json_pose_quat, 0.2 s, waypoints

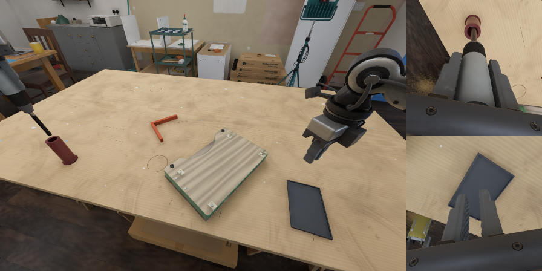R 400 -250 159, 0 0 -100, 51 -86 0, 14. L 469 529 283, 1 1 -100, 71 -71 0, 32. Base. Head 4 42. Camera 123 6 460, 74 5 -67, 7 -100 0
{"right": {"position": [0.400, -0.250, 0.159], "rotation": [0.001, 0.965, 0.263, -0.001], "gripper": 0.014}, "left": {"position": [0.469, 0.529, 0.283], "rotation": [0.004, -0.924, -0.382, -0.006], "gripper": 0.032}, "base": [0.000, 0.000, 0.000], "head": [0.069, 0.732]}

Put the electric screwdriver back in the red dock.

{"right": {"rotation": [0.001, 0.963, 0.270, -0.001], "gripper": 0.013}, "left": {"position": [0.464, 0.527, 0.271], "rotation": [0.002, -0.924, -0.382, -0.007], "gripper": 0.000}, "head": [0.067, 0.733]}
